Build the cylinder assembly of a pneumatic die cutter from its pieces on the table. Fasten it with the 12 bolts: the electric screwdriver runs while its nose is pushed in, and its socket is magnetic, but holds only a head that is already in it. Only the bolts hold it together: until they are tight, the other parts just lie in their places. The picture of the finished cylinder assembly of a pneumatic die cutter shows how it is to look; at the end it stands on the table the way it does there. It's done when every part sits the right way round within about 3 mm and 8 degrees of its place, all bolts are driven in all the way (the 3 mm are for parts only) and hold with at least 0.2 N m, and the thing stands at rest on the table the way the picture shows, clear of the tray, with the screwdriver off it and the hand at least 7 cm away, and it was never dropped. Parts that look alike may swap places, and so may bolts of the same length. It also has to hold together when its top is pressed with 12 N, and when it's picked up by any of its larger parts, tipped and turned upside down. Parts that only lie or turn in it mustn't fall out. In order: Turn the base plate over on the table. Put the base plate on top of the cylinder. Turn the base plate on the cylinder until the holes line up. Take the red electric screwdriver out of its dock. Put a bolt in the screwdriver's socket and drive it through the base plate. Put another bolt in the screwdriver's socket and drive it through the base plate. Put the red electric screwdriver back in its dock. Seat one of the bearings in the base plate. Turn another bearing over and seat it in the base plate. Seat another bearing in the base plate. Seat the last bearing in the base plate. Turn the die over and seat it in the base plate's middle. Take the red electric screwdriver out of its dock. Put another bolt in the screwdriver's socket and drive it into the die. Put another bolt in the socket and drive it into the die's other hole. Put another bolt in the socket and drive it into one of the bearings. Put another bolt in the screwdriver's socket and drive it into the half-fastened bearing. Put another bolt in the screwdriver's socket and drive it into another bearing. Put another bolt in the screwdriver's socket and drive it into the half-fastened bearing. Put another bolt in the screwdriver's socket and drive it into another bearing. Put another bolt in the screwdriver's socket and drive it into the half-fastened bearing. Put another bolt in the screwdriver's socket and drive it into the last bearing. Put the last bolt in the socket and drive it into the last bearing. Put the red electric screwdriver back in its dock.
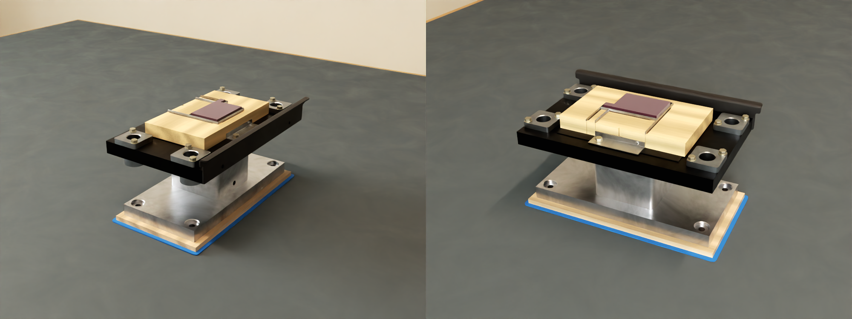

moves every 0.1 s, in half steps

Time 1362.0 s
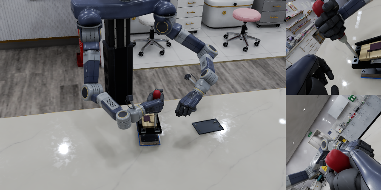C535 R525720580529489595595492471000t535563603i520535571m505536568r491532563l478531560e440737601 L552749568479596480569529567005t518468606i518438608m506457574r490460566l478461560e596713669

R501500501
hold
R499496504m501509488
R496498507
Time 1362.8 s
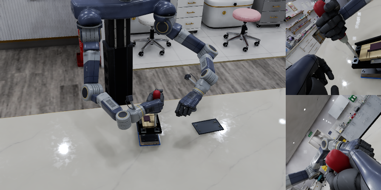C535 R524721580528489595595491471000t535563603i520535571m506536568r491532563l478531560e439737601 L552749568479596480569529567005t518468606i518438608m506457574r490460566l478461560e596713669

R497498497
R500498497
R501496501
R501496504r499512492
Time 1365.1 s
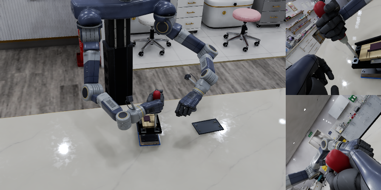C535 R525721580528489595595491471000t535563603i520535571m505536568r491532563l478531560e440737601 L552749568479596480569529567005t518468606i518438608m506457574r490460566l478461560e596713669

hold
hold
hold
Ri502510483
hold
hold
Ri503510484
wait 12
Rm499509488
hold
hold
hold
Rm500509488
hold
hold
hold
Rm501509488
hold
hold
hold
hold
Rr499511491
hold
hold
hold
Ri502510483
Rl500511488
hold
hold
hold
Rr499512492
Rm500509489
hold
hold
hold
hold
hold
hold
Ri501510484
hold
hold
Rr498511492
hold
Ri502510484
Ri503510484
hold
hold
Rm500509488
hold
R496498501
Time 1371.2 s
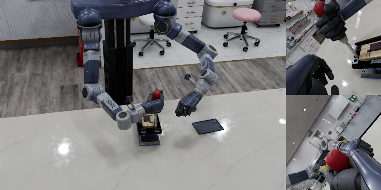C535 R525721580528489595595491471000t535563603i520535571m505536568r490532563l478531560e440737601 L552749568479596480569529567005t518468606i518438608m506457574r490460566l478461560e596713669

Rr499511492
R497500500
R497500500
R497500500l499510489
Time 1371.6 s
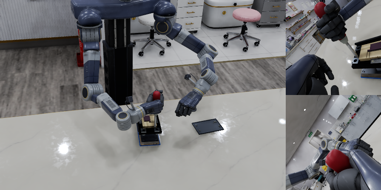C535 R524722580528489595595491471000t535563603i520535571m505536568r491532563l478531560e440737601 L552749568479596480569529567005t518468606i518438608m506457574r490460566l478461560e596713669

R499500501
hold
R501498501499500501500
hold
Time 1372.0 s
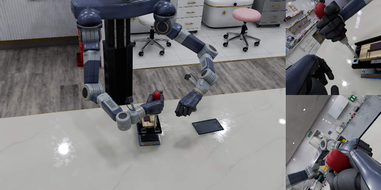C535 R525722579529489595595491471000t535563603i520535571m505536568r491532563l478531560e440737601 L552749568479596480569529567005t518468606i518438608m506457574r490460566l478461560e596713669

R500498503r500511491
R497498506
R496498504
R496498501
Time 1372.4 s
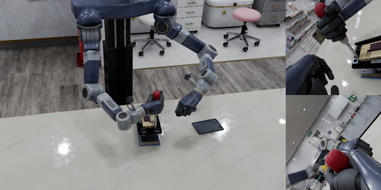C535 R525722580528489595595491471000t535563603i520535571m505536568r491532563l478531560e440737601 L552749568479596480569529567005t518468606i518438608m506457574r490460566l478461560e596713669

R496498499
Rl500511488
R497498500r499512492
hold
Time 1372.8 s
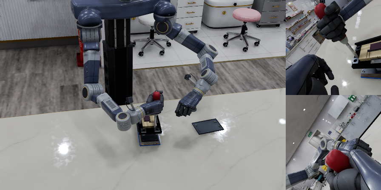C535 R524722579528489595595491471000t535563603i520535571m505536568r491532563l478531560e440737601 L552749568479596480569529567005t518468606i518438608m506457574r490460566l478461560e596713669

R499498501
R500500503
Rr498511492
R499500504
hold
hold
hold
R499500501
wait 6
Rr499511491
Ri501510483
hold
hold
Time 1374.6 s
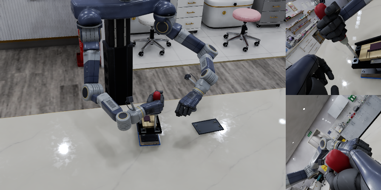C535 R525722580529490595595492471000t535563603i520536571m505536568r491532563l478531560e440737601 L552749568479596480569529567005t518468606i518438608m506457574r490460566l478461560e596713669

hold
hold
Ri503510484
hold
Rr499512492
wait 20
Rr499511491
Rl499510488
hold
hold
hold
hold
Ri501510483
Rl500511488
hold
hold
hold
Ri503510484
Rr499512492
hold
hold
hold
hold
hold
hold
hold
hold
hold
hold
hold
hold
hold
Rr498511492
hold
hold
R499504501
R499508501
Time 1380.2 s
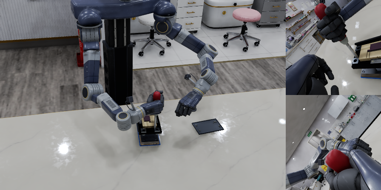C535 R525723580529490595595492471000t535563603i520535571m505536568r490532563l478531560e440737601 L552749568479596480569529567005t518468606i518438608m506457574r490460566l478461560e596713669

R497508503
R497508503
R499510501
R499510501
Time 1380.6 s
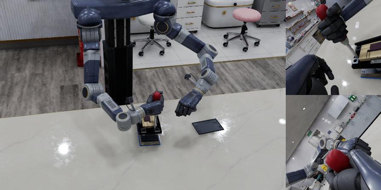C535 R525723580529490595595491471000t535563603i520535571m505536568r490532563l478531560e440737601 L552749568479596480569529567005t518468606i518438608m506457574r490460566l478461560e596713669

R499510501
Rr499511491
R500510500
R500510500
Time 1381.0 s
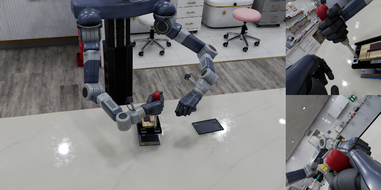C535 R525724580529491595595491471000t535563603i520535571m505536568r491532563l478531560e440737601 L552749568479596480569529567005t518468606i518438608m506457574r490460566l478461560e596713669

hold
hold
hold
R497510500e521508513
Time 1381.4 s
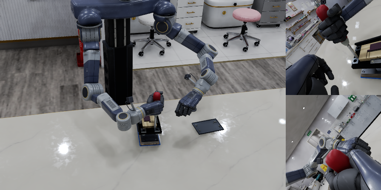C535 R525724580529491595595491471000t535563603i520535571m505536568r491532563l478531560e440737601 L552749568479596480569529567005t518468606i518438608m506457574r490460566l478461560e596713669

R497512500i501510483
Rr499512492
hold
hold
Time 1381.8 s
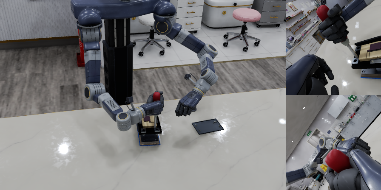C535 R525724580529491595595491471000t535563603i519535571m506536568r491532563l478531560e442738603 L552749568479596480569529567005t518468606i518438608m506457574r490460566l478461560e596713669

hold
Ri503510484
R499512499
hold
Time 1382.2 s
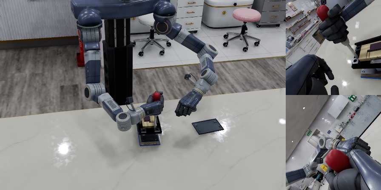C535 R525724580529491595595491471000t535563603i520535571m506536568r491532563l478531560e442738603 L552749568479596480569529567005t518468606i518438608m506457574r490460566l478461560e596713669

hold
hold
hold
hold
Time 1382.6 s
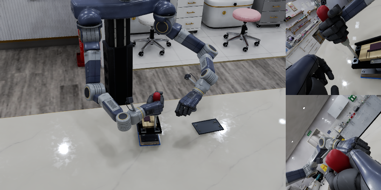C535 R525724580529491595595491471000t535563603i520535571m506536568r491532563l478531560e442738603 L552749568479596480569529567005t518468606i518438608m506457574r490460566l478461560e596713669

hold
hold
R499512501
hold
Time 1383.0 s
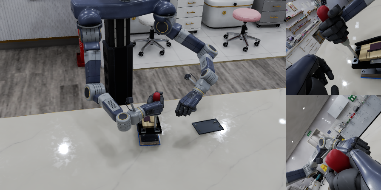C535 R525724580529491595595491471000t535563603i520535571m506536568r491532563l478531560e442738603 L552749568479596480569529567005t518468606i518438608m506457574r490460566l478461560e596713669

hold
hold
hold
R499512499
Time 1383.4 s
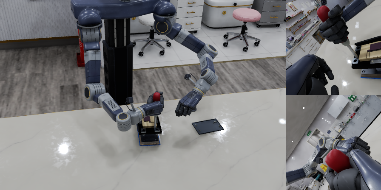C535 R525725580529492595595491471000t535563603i520535571m506536568r491532563l478531560e442738603 L552749568479596480569529567005t518468606i518438608m506457574r490460566l478461560e596713669

hold
hold
hold
hold
